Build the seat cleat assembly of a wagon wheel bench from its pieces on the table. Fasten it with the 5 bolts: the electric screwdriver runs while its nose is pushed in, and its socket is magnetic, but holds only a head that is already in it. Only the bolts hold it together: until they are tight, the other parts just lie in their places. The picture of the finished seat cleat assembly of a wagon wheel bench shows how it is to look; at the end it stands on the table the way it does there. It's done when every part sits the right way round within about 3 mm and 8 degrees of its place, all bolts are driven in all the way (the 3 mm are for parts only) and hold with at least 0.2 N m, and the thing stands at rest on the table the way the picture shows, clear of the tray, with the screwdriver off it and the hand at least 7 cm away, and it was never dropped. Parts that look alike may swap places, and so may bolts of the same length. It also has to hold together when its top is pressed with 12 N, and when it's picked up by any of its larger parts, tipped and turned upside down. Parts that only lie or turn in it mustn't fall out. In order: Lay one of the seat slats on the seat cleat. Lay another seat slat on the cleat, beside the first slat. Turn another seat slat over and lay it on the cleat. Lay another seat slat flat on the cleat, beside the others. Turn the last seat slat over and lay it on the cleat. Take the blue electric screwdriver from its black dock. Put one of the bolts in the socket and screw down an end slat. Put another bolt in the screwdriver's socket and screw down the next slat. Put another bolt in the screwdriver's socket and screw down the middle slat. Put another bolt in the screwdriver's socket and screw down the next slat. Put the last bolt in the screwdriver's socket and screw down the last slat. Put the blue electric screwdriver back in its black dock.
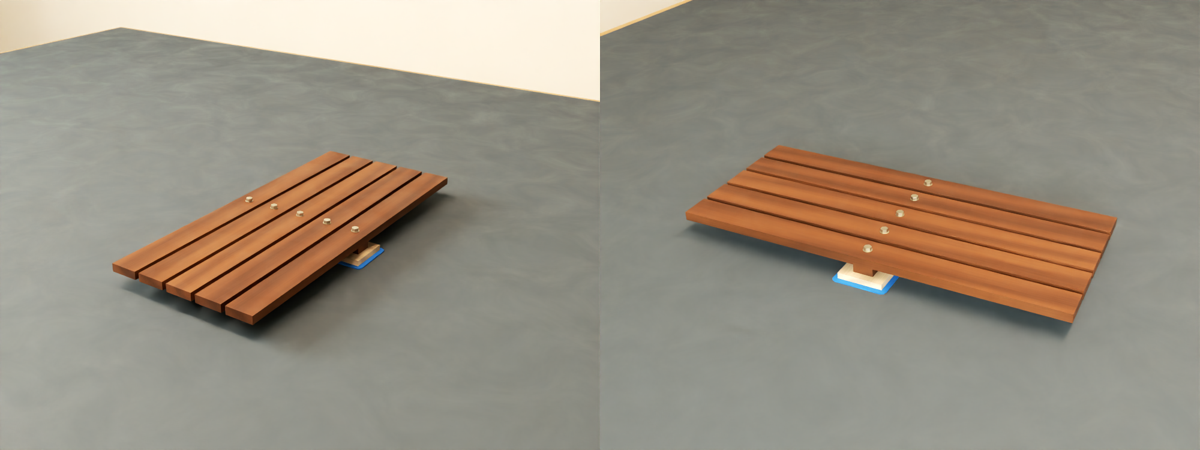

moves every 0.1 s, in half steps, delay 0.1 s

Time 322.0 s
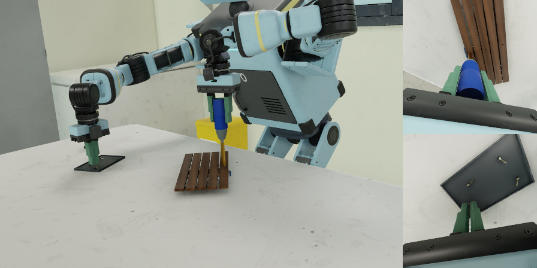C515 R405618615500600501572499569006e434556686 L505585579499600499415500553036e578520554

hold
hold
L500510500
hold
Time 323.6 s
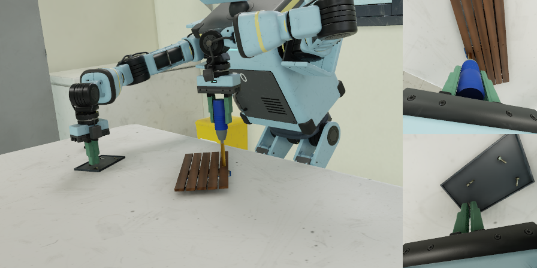C515 R405618615500600501572499569006e434556686 L505585579499600499415500553036e578521554

hold
hold
hold
hold
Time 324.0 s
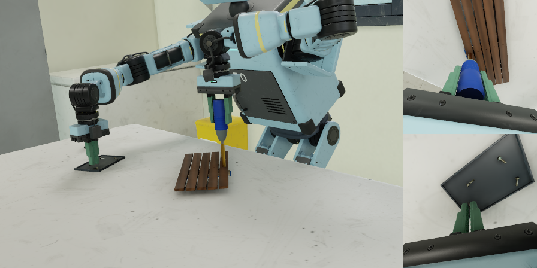C515 R405618615500600501572499569006e434556686 L505585579499600499415500553036e578521554

hold
hold
hold
hold
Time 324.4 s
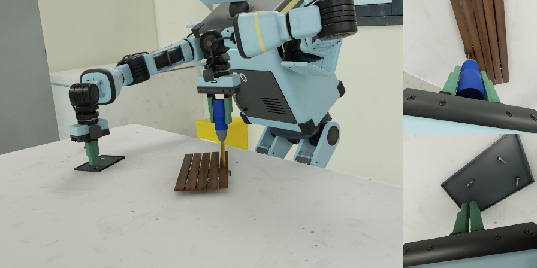C515 R405618615500600501572499569006e434556686 L505585579499600499415500553036e578521554

hold
hold
hold
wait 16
L500504500
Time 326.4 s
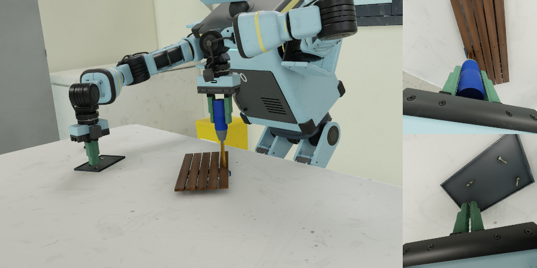C515 R405618615500600501572499569006e434556686 L505585579499600499415500553036e578521554

L500498500
L508498496505500509500
L521500486512500520500
L532502479519500530500
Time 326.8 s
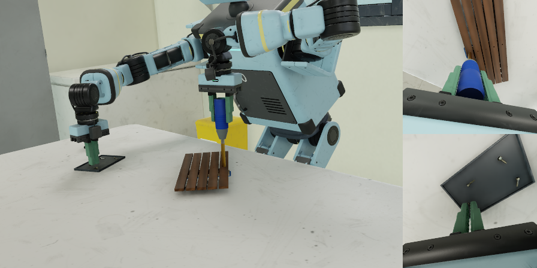C515 R404618615500600501572499569006e434556686 L506585579495600501415495553036e580521554

L537504476521500535500
L535508479520500533500
L532510482518500529500
L524506486514500521500
